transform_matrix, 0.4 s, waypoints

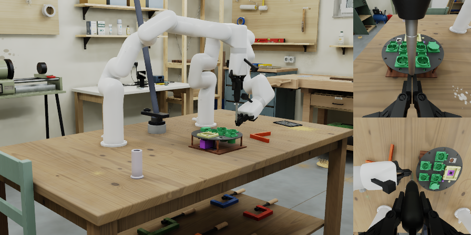R 440 126 284, 1 -1 -100, 5 -100 1, 31. L 439 153 103, 0 -90 -44, -100 0 0, 2. Camera 1681 -1496 498, -70 69 -18, 70 72 0
right matrix: 0.999 0.051 0.006 0.440 0.052 -0.999 -0.010 0.126 0.005 0.010 -1.000 0.284; gripper: 0.031
left matrix: 0.005 -1.000 0.000 0.439 -0.441 -0.002 -0.897 0.153 0.897 0.004 -0.441 0.103; gripper: 0.002

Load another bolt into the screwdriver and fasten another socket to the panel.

right matrix: 1.000 -0.003 0.003 0.440 -0.003 -1.000 -0.011 0.127 0.003 0.011 -1.000 0.282; gripper: 0.000
left matrix: 0.005 -1.000 0.000 0.439 -0.438 -0.002 -0.899 0.153 0.899 0.004 -0.438 0.104; gripper: 0.000
